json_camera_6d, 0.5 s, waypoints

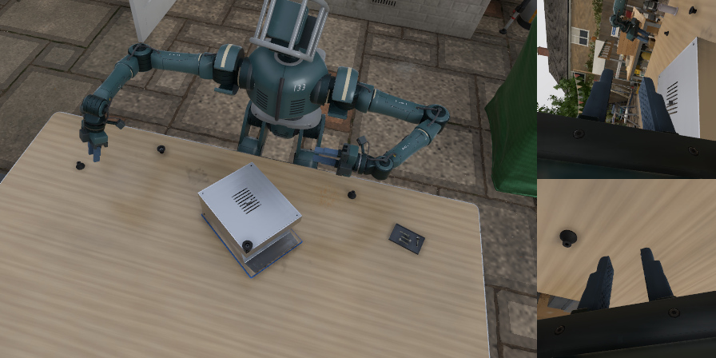R -618 -86 1467, -28 72 63, 61 64 -47, 32. L 157 -79 1334, -97 -21 9, -5 59 81, 30. Base. Camera 1332, 6 -58 -81
{"right": {"position": [-0.618, -0.086, 1.467], "rotation": [0.742, -0.250, 0.621, 0.607, 0.644, -0.466], "gripper": 0.032}, "left": {"position": [0.157, -0.079, 1.334], "rotation": [0.225, -0.782, 0.581, -0.052, 0.586, 0.809], "gripper": 0.030}, "base": [0.000, 0.000, 0.000]}

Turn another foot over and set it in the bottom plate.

{"right": {"position": [-0.728, -0.089, 1.574], "rotation": [0.807, -0.230, 0.544, 0.522, 0.710, -0.473], "gripper": 0.032}, "left": {"position": [0.157, -0.079, 1.334], "rotation": [0.225, -0.782, 0.581, -0.052, 0.586, 0.809], "gripper": 0.030}, "base": [0.000, 0.000, 0.000]}
